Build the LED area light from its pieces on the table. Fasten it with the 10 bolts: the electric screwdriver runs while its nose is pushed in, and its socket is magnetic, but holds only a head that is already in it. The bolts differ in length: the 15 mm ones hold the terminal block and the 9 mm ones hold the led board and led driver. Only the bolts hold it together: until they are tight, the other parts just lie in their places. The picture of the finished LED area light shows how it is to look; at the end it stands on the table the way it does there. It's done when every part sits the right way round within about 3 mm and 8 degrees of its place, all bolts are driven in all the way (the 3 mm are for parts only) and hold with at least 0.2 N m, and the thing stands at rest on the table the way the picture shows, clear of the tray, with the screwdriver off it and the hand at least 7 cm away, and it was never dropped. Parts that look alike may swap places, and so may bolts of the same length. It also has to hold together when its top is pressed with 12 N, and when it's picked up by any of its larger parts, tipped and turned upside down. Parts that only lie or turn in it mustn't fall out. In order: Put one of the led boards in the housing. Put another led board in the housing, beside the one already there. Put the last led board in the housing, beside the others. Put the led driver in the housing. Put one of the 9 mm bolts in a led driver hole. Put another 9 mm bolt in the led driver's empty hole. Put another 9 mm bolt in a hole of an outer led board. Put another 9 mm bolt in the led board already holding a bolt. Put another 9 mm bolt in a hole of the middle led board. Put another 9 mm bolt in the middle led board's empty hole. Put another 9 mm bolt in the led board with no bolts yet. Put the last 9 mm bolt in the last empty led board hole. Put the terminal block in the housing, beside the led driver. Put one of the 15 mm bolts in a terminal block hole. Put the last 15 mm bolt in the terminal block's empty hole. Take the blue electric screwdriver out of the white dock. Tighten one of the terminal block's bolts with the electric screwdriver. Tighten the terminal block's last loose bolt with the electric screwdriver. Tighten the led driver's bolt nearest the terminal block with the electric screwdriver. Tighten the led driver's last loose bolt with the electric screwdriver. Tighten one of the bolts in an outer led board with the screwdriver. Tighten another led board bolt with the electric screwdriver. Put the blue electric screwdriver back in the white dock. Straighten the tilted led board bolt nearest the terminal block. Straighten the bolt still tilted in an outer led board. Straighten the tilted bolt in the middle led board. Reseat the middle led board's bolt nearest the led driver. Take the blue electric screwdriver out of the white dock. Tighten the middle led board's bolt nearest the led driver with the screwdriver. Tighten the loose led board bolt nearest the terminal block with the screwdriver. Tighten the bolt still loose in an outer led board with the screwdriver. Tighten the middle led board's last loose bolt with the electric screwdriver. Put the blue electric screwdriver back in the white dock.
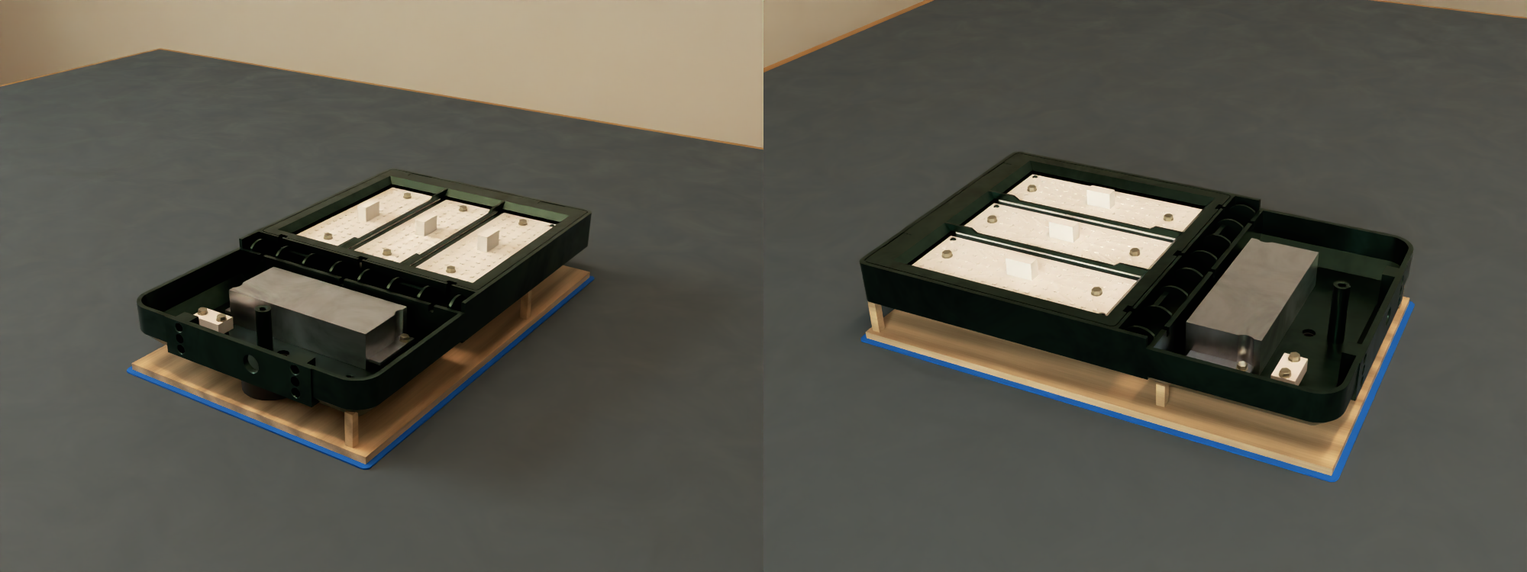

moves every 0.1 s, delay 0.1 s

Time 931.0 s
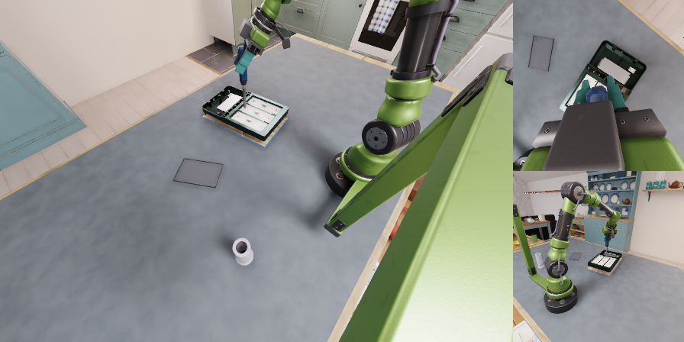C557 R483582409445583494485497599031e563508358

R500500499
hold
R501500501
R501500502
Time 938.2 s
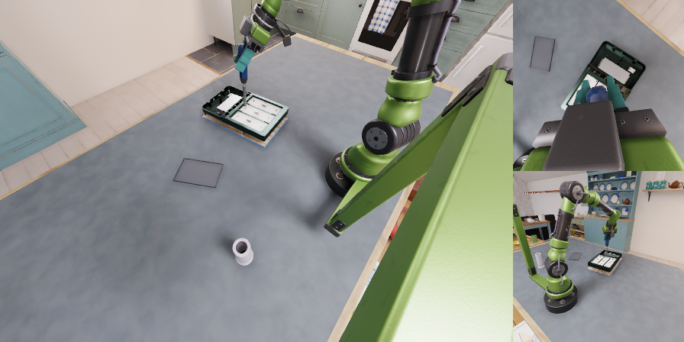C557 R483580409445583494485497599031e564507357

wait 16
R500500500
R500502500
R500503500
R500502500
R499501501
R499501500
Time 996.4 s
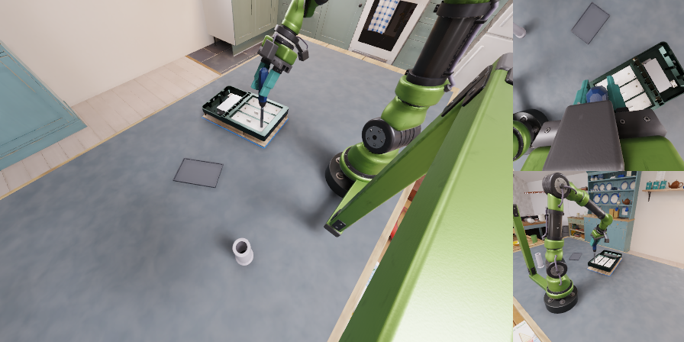C557 R500584381453583469442497581032e571504344

hold
hold
R500502500
R500500500
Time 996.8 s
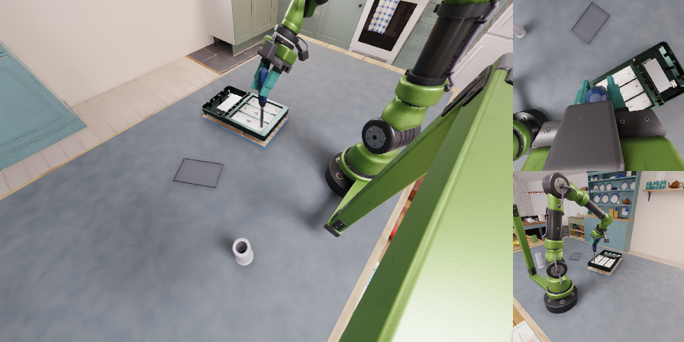C557 R499584381453583469442497581032e571504344

R500499501
R500499501
R500499500
R500498500
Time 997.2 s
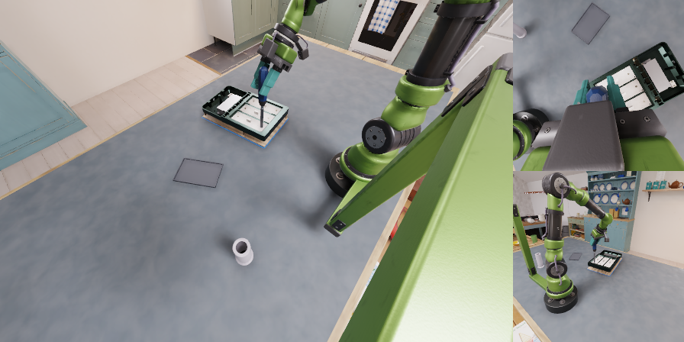C557 R499584381453583469442497581032e571504344

R500497500
R500496501
R500495501
R501495500
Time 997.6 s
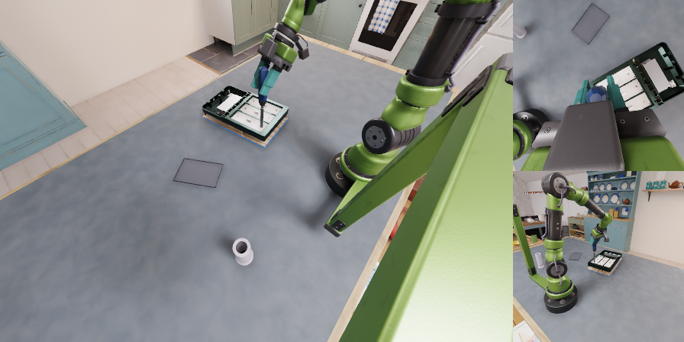C557 R499583381454583470442497581032e571503344

R501496499
hold
R500499500
hold
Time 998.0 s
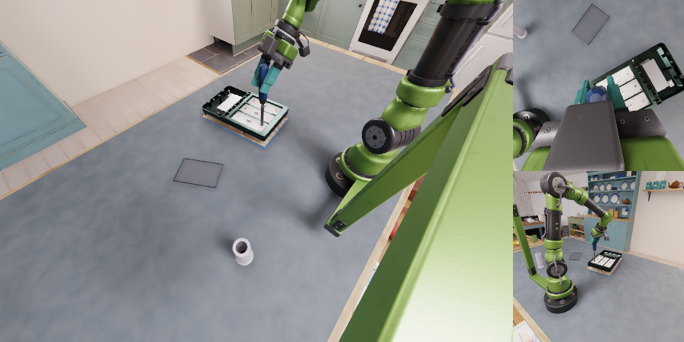C557 R500582381453583470442497581032e571503343

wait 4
R500499500
hold
hold
hold
R500500500
R500501500
R500502500
R499502500
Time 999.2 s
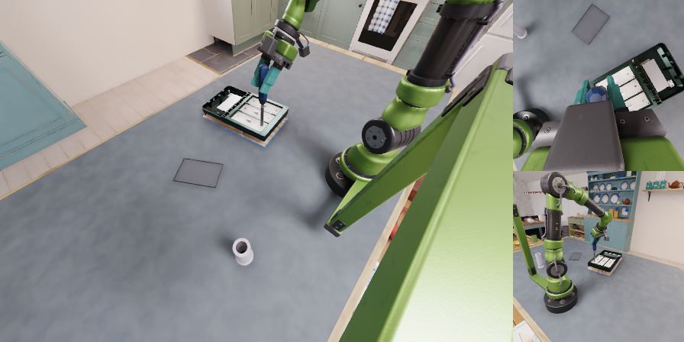C557 R500582381453583470442497581032e571503343

R499502501
hold
hold
R500500499
hold
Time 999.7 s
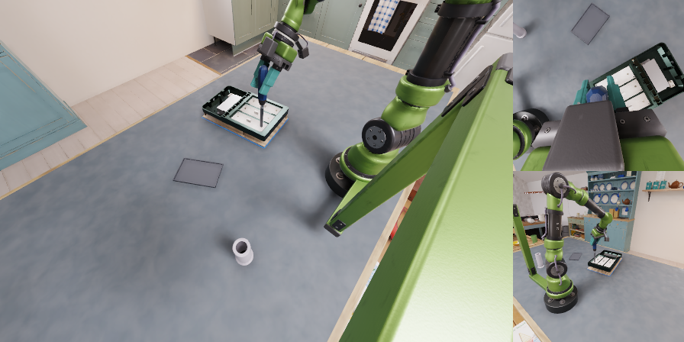C557 R499583381454583470442497581032e571503344

R501500499
hold
hold
R500499501
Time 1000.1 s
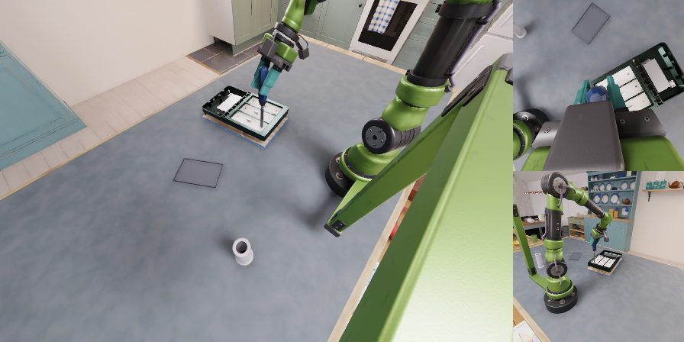C557 R499583381453583470442497581032e571503343

hold
R500499501
hold
R499500500
hold
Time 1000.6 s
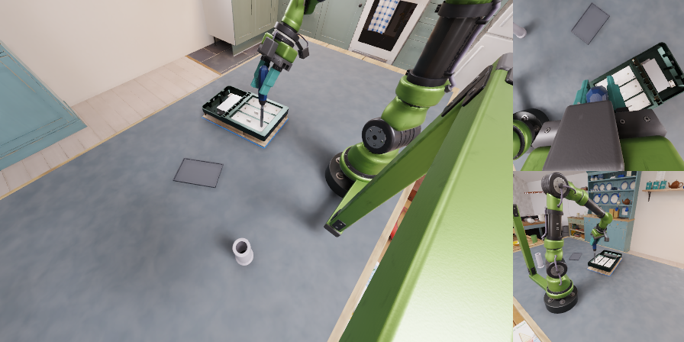C557 R499583381453583470442497581032e571503343

R500500499
R501500499
R502501500
hold
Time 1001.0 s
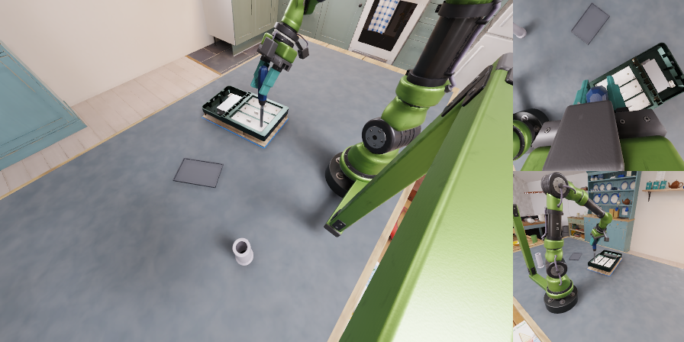C557 R499583381453583470442497581032e571503343

hold
R499499501
hold
hold
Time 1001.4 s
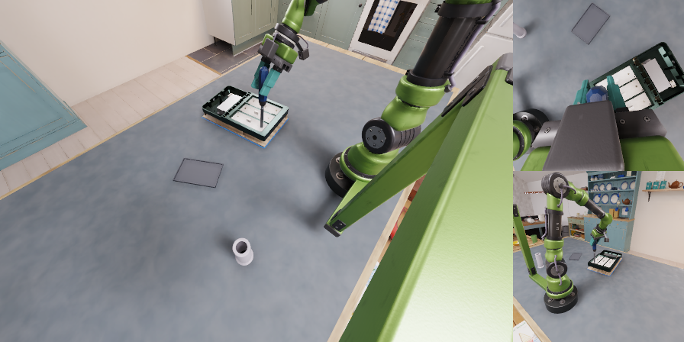C557 R500584381453583469442497581032e571503344

hold
R500499499
hold
hold
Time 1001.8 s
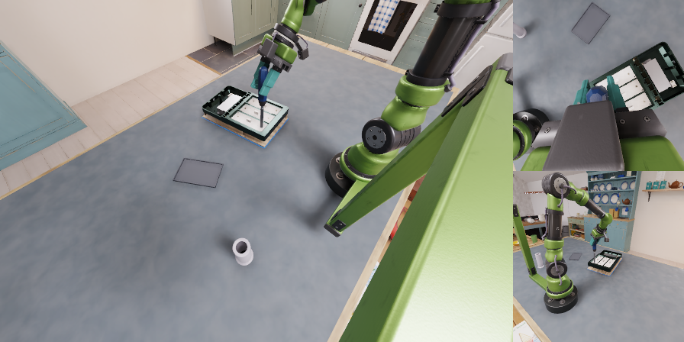C557 R499584381454583470442497581032e571503344

hold
hold
R500500500
hold
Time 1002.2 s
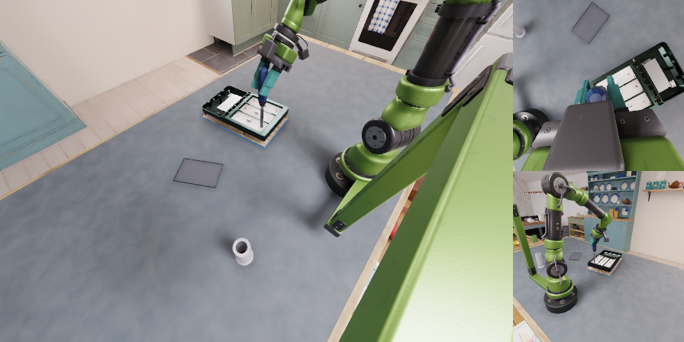C557 R499584381454583470442497581032e571503343

hold
R500501501
hold
hold
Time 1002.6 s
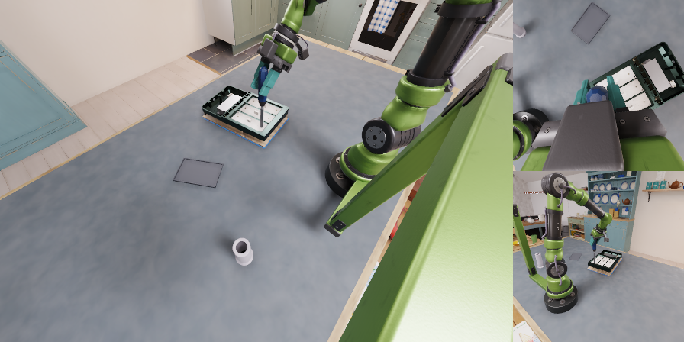C557 R499584381454583470442497581032e571503344

hold
hold
hold
R500502500
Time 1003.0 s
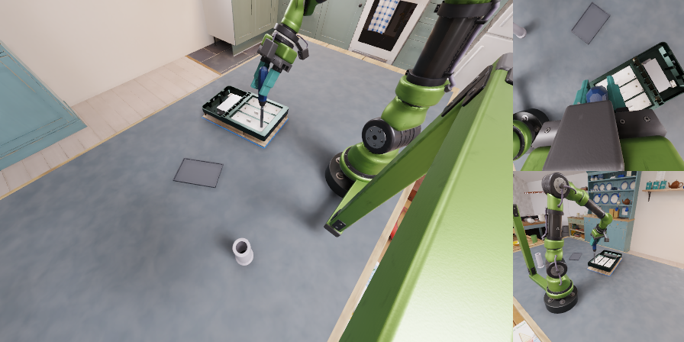C557 R499584381454583470442497581032e571504344

hold
hold
R501502500
hold
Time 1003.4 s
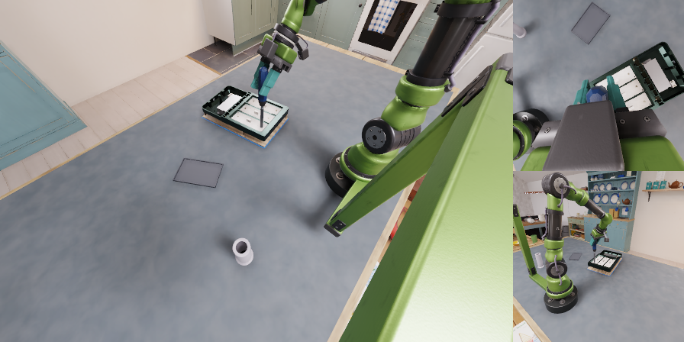C557 R499584381454583470442497581032e571504344

R501503500
hold
hold
hold
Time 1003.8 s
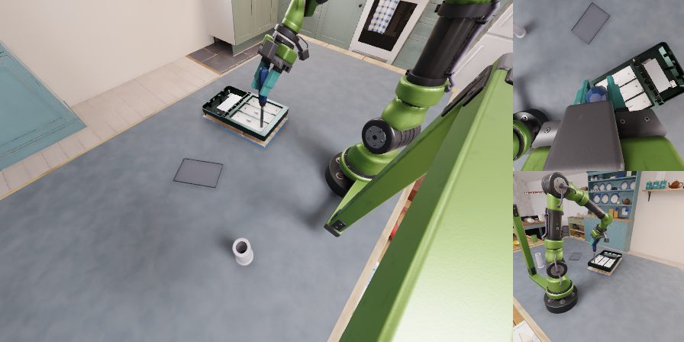C557 R500584381453583470442497581032e571504344

R500503500
hold
hold
R500503500
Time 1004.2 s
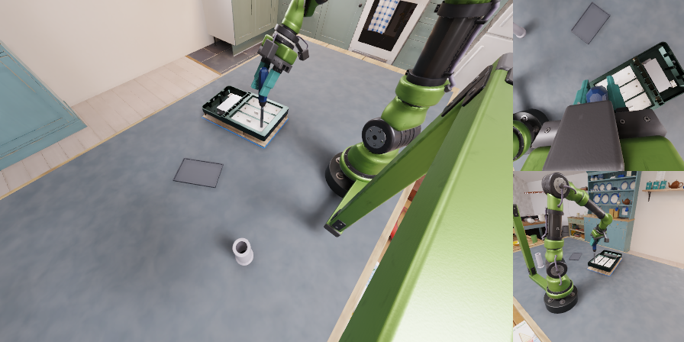C557 R500584381453583469441497581032e571504344

hold
hold
R501503500
hold
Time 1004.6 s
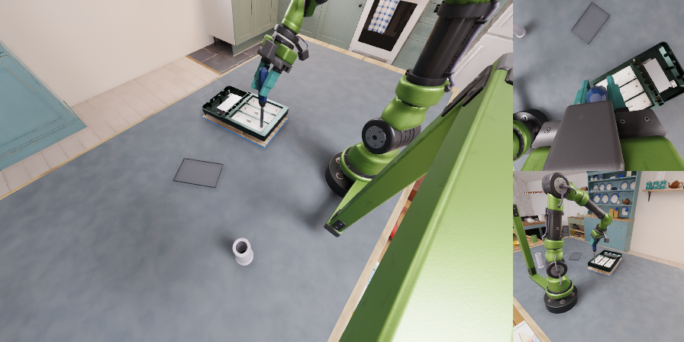C557 R499584381453583470442497581032e571504344

hold
hold
hold
hold
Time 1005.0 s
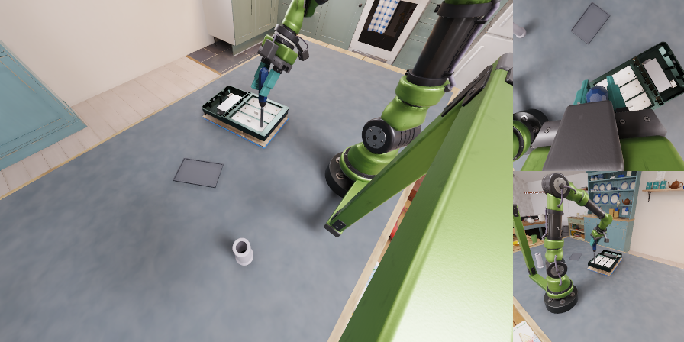C557 R500584381453583470442497581032e571504344

hold
hold
hold
hold
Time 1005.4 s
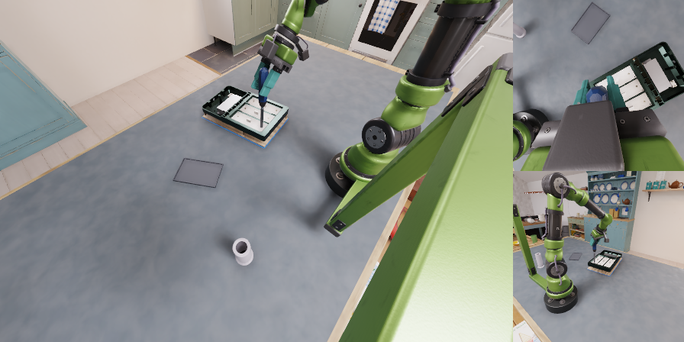C557 R500584381453583470442497581032e571504344

hold
hold
hold
hold
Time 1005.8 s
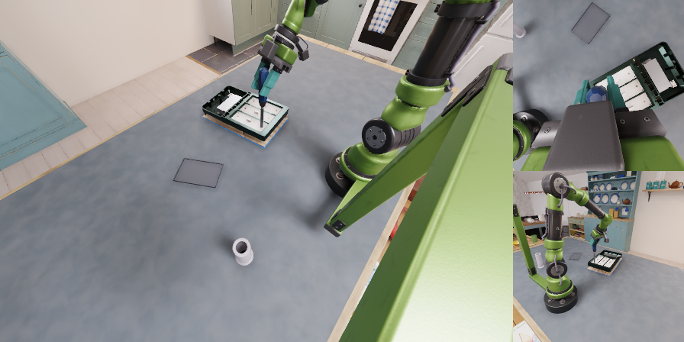C557 R500584381453583470442497581032e571504344

hold
hold
hold
hold
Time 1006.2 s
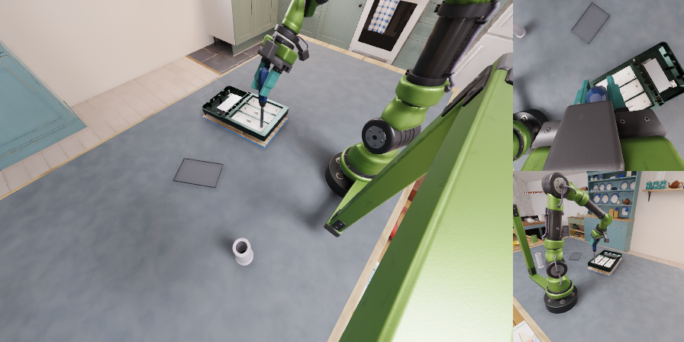C557 R500584381453583470442497581032e571504344

hold
hold
hold
hold
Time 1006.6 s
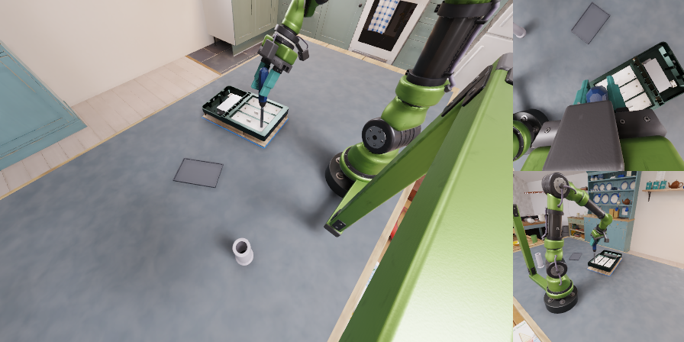C557 R500584381453583470442497581032e571504344

hold
hold
hold
hold
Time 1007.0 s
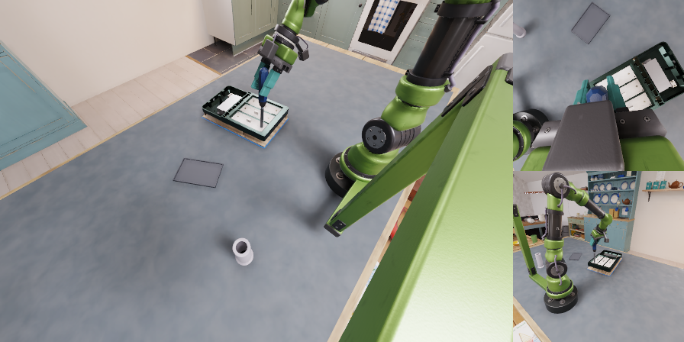C557 R500584381453583470442497581032e571504344

hold
hold
hold
hold
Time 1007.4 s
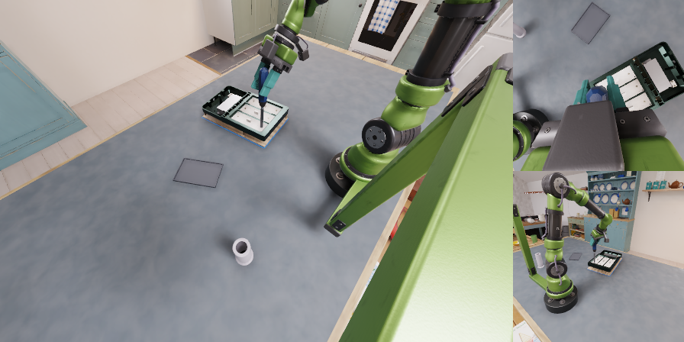C557 R500584381453583470442497581032e571504344

hold
hold
hold
hold
hold
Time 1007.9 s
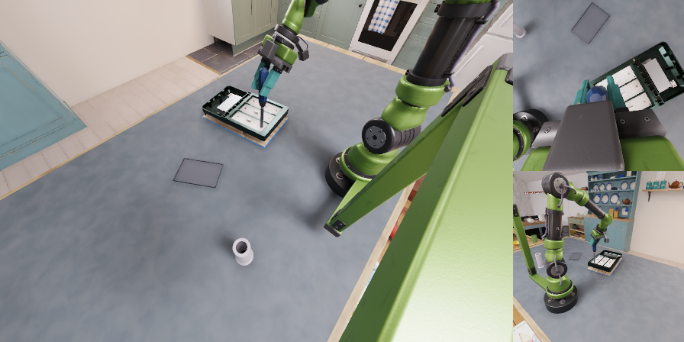C557 R500584381453583470442497581032e571504344

hold
hold
hold
hold
hold
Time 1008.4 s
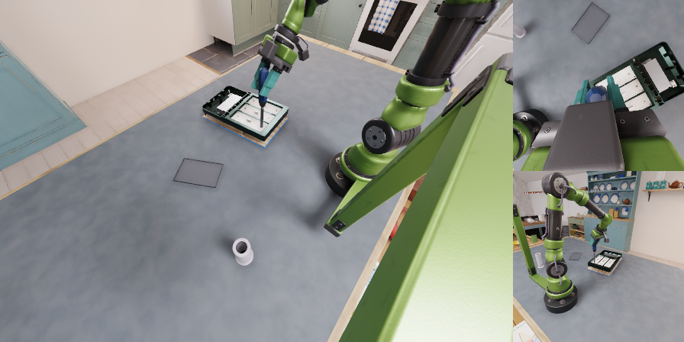C557 R500584381453583470442497581032e571504344

hold
hold
hold
hold
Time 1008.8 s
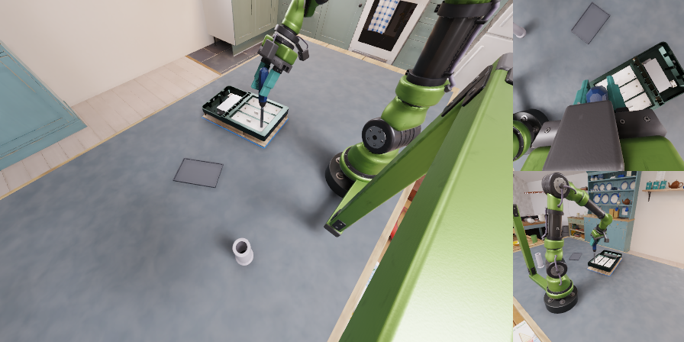C557 R500584381453583470442497581032e571504344

hold
hold
hold
hold
hold
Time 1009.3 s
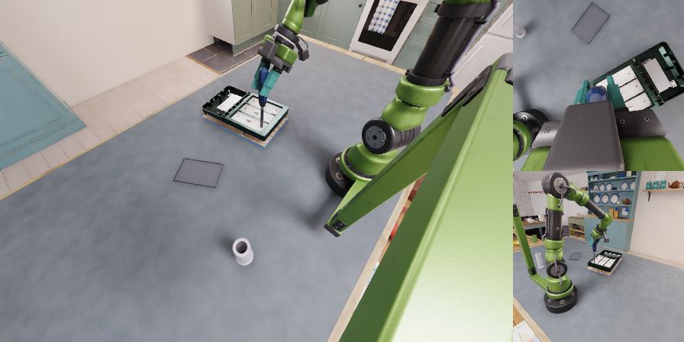C557 R500584381453583470442497581032e571504344

hold
hold
hold
hold
R500500500
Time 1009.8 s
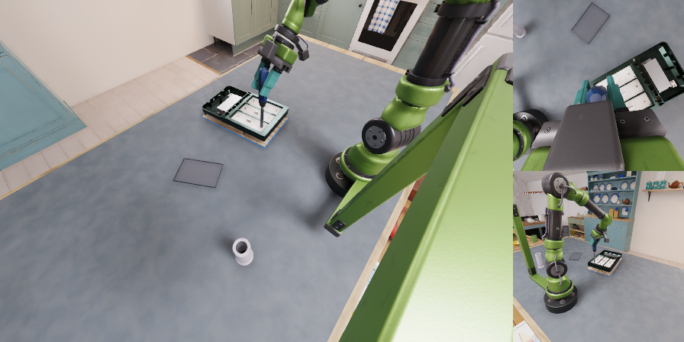C557 R500584381453583470442497581032e571504344

R500492500
R499484497501499499500
R496479487502496499500
R493480474502491498500
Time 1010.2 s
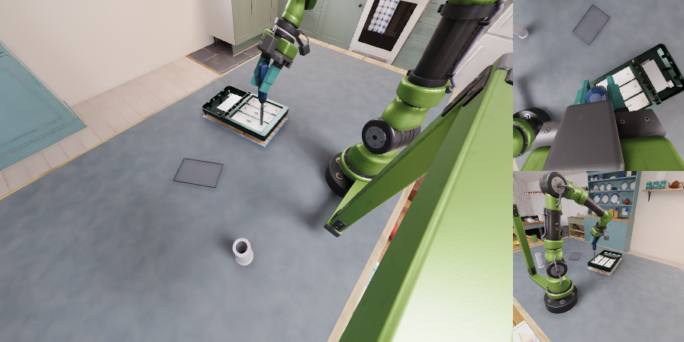C557 R499580380454584470441497580031e571503342

R490484462503486498500
R488488452504482498500
R488489447504481498500
R489488446503480497500
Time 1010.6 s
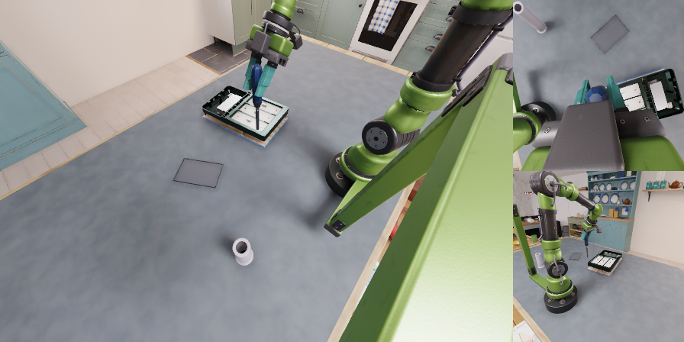C557 R495574362464587465424495565031e573503336

R491488446503480497500
R493488445502480498500
R497487446501480499500
R500488446501480498500
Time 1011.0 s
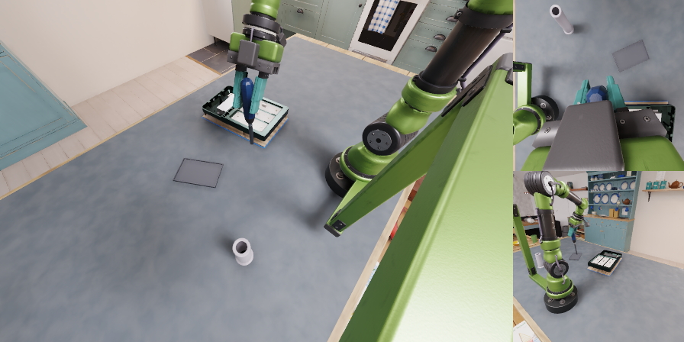C557 R491568336481590460407496536031e573503332

R501489446500481498500
R502491447500481499500
R503491449499480499500
R504491451498480499500
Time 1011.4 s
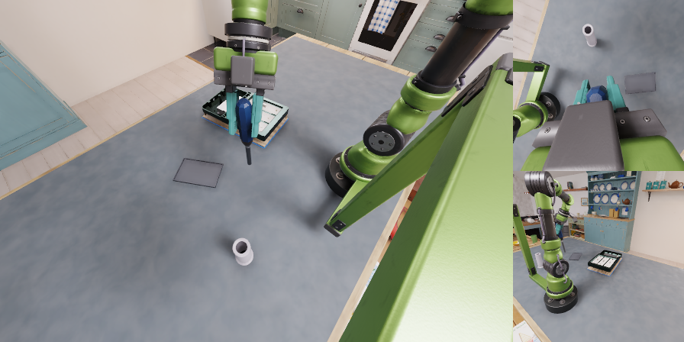C557 R491564316493590457401498512031e572503332

R502492452497480499500
R500493453497480499500
R499494455496480499500
R498494457496480499500
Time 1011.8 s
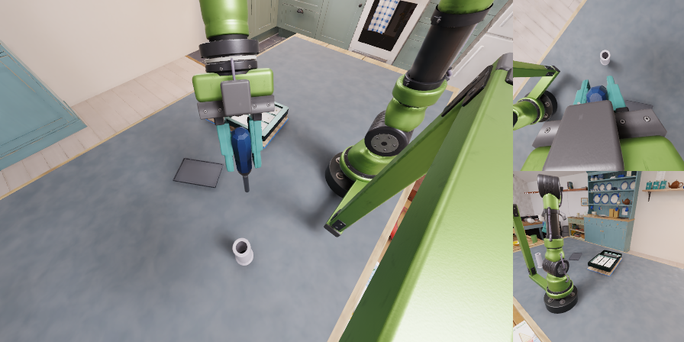C557 R492561295509589454402500481031e564504337

R497493458495480499500
R497494460494481500500
R498500465494484500500
R498506473495488500500
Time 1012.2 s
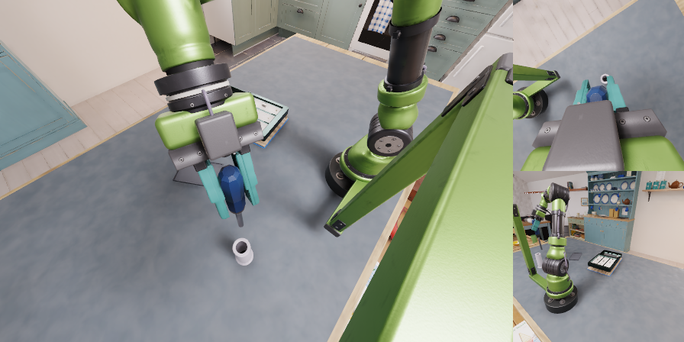C557 R490559278523585452411498454031e548509341

R499511484497494500500
R500513494499498500500
R500508499
hold
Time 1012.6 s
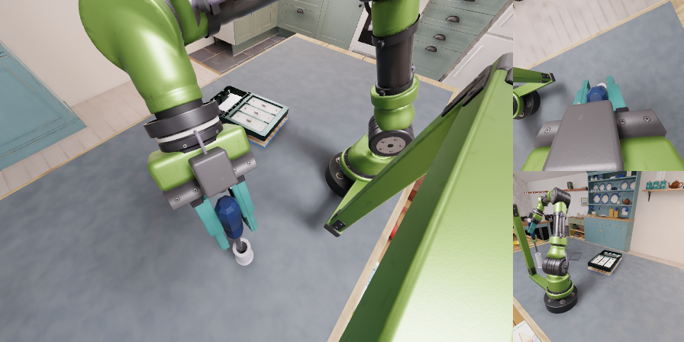C557 R490564272527583452416497446031e540512341

hold
hold
R500500501
hold
hold
R500499500
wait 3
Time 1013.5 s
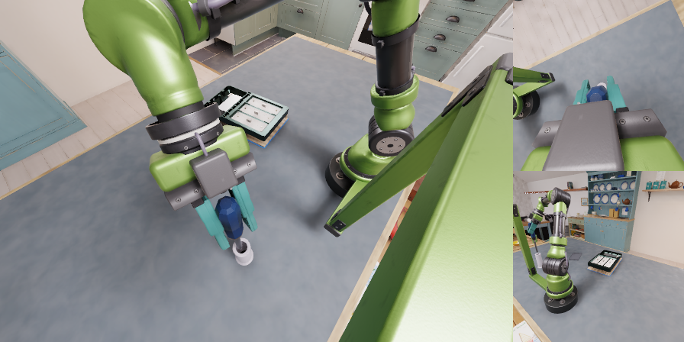C557 R490564272527583452415497447031e540512341

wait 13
R500500500
R501506500
R502513501501500499500
R501520502
R500525502
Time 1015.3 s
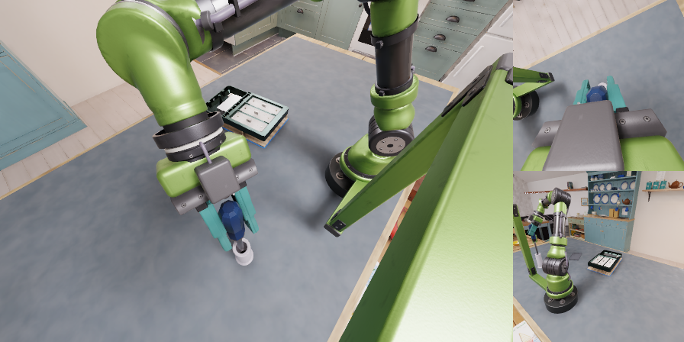C557 R490568272528583452415498447031e540512341

R500529501
R500530499
R500531499
R500531500
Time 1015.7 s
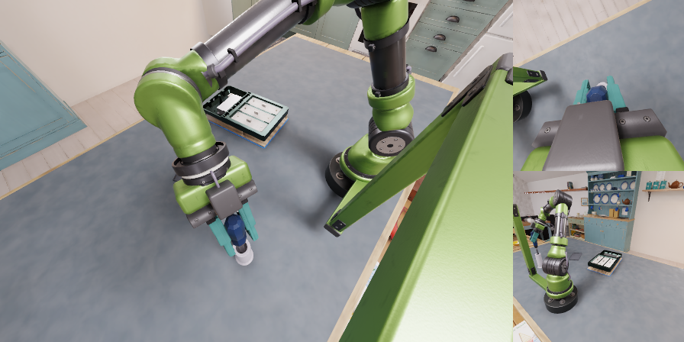C557 R490581272528583452415498447031e537514342

R501527500
R501522500
R500515500
R499509500
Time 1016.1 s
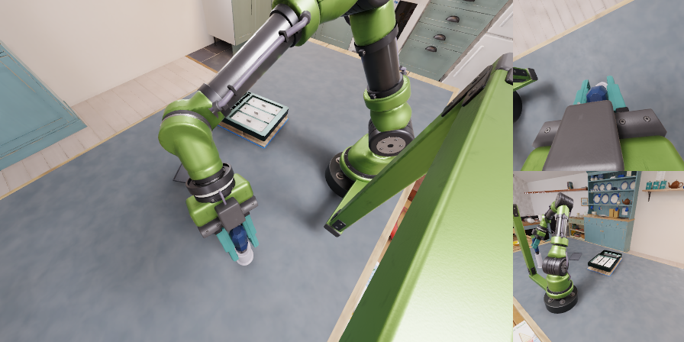C557 R491593272528583452415498447031e532517343

R499506500
R499506500
hold
R499501501
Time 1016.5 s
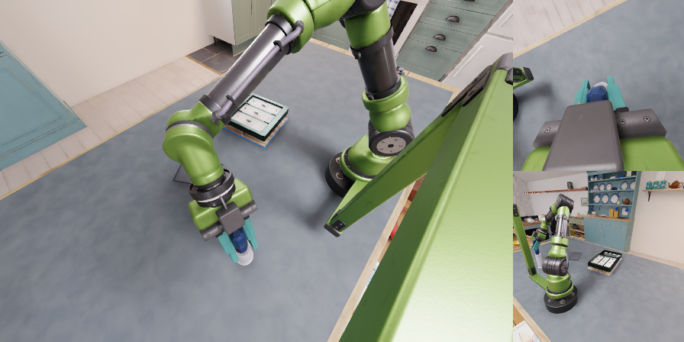C557 R490595272528583452415498447031e531518343

R499501501501500500500
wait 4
R500500501
R499500501500500501514
R498498503500500500508
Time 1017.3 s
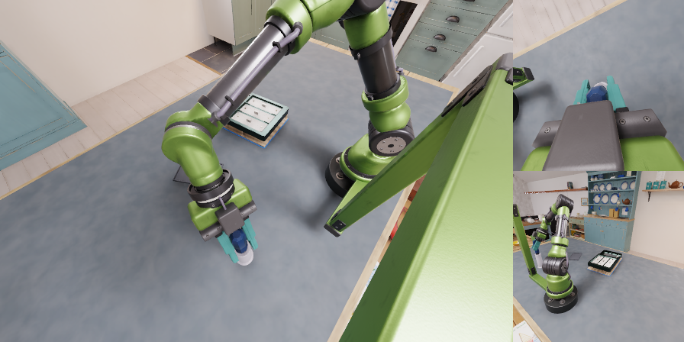C557 R490595272528583453415498447031e531518343

R497494505501500500519
R496487507
R494480509500500500508
R493474512
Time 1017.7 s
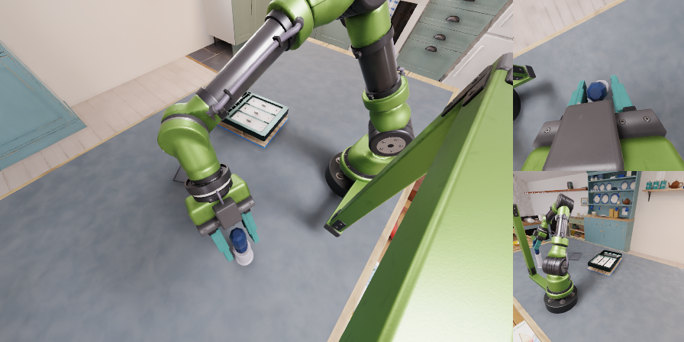C557 R489592274528584453415499447045e532518344

R493471513
R492470512
R491471511500500500503
R493476509
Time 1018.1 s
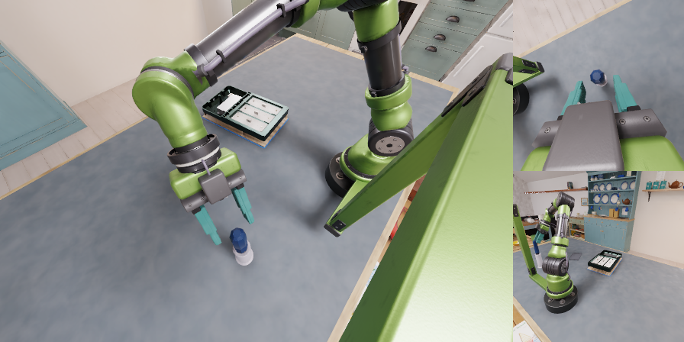C557 R485579280528583453415498447057e535516345

R495483507
R498491504
hold
R500500500
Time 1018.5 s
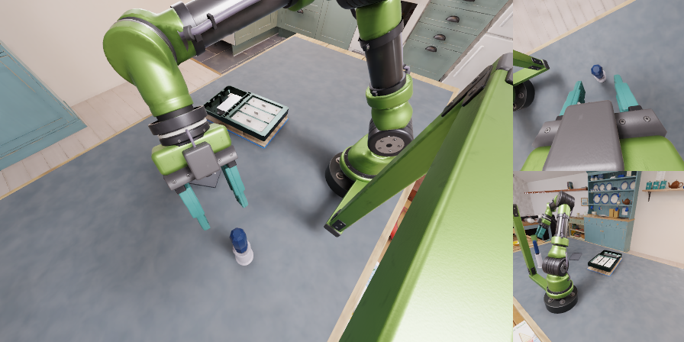C557 R484572282528584453415498447056e536515345

hold
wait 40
R500501504501501500495
R501503513502503500500
R502505524503507500485
